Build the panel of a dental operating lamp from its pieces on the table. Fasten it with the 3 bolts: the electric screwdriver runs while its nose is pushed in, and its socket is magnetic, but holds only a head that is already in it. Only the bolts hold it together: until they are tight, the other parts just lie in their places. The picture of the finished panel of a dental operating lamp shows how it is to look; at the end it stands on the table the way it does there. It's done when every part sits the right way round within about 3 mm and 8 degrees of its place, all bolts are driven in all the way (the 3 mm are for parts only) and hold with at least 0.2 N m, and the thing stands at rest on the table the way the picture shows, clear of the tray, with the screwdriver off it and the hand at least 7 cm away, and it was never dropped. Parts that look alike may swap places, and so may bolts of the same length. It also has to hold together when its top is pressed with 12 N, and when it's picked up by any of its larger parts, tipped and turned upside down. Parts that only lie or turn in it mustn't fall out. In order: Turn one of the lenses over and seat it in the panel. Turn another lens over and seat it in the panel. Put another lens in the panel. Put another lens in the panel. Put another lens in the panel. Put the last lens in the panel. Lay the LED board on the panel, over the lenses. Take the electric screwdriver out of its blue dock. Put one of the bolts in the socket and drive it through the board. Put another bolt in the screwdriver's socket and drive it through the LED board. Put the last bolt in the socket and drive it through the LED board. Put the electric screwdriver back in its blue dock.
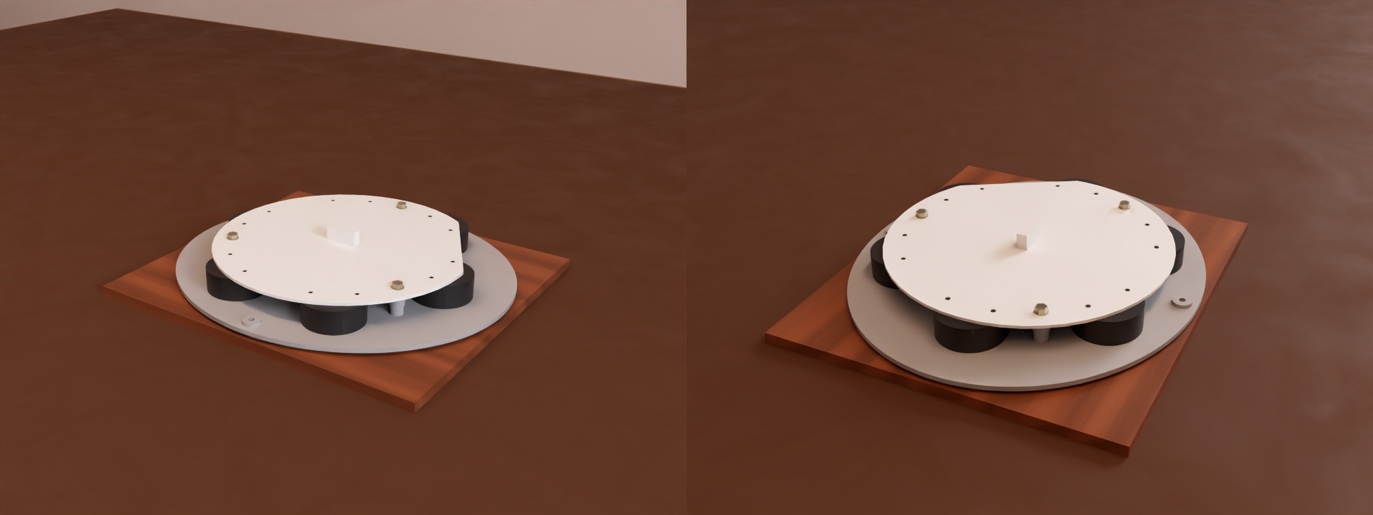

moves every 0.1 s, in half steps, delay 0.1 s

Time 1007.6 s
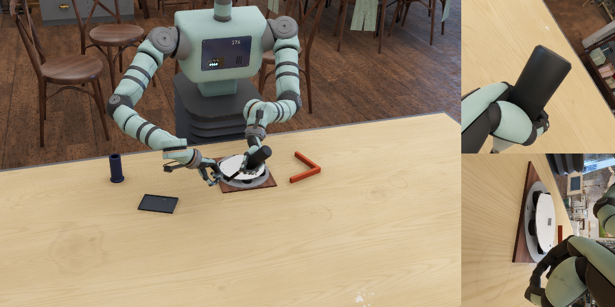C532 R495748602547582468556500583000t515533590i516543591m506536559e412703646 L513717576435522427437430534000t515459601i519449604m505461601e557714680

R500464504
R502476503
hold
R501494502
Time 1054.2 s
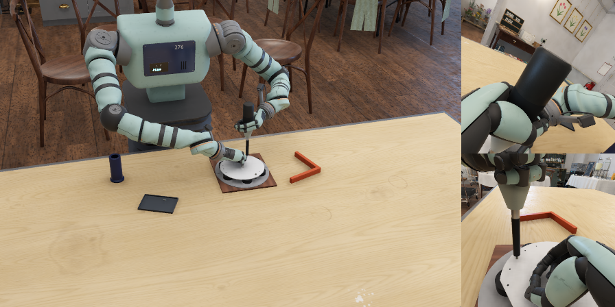C532 R511755645515576563597501476000t515533590i516543591m506536559e410703628 L510724652405524480478494597000t515459601i519450604m504461601e553723756

L497508502
L497510502t500492497
L498510501
L498510501
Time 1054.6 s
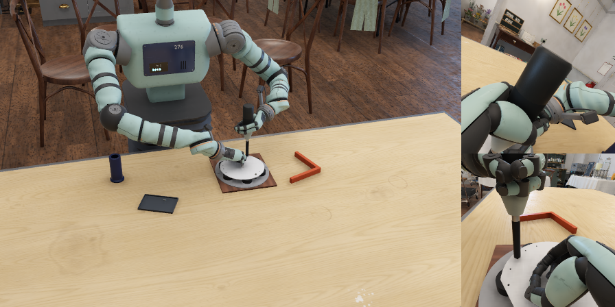C532 R511755645515576563597500476000t515533590i516543591m506536559e410703628 L510726652405525480478495597000t515459601i519450604m504461601e552723756

R500498500
L498508501i499505498
hold
L498510501
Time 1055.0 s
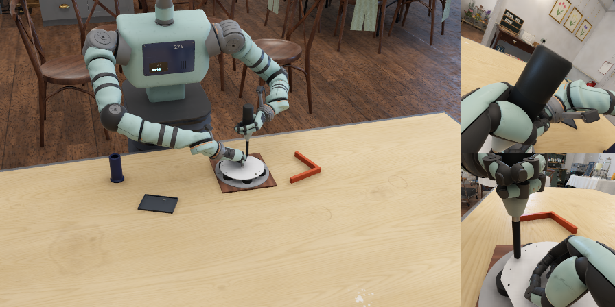C532 R511755645515576563597500476000t515533590i516543591m506536559e411704628 L510727652406526480478495597000t516460601i519450603m504461601e552723756

Li499504499
Lt499491496i500503499m500501500
hold
hold
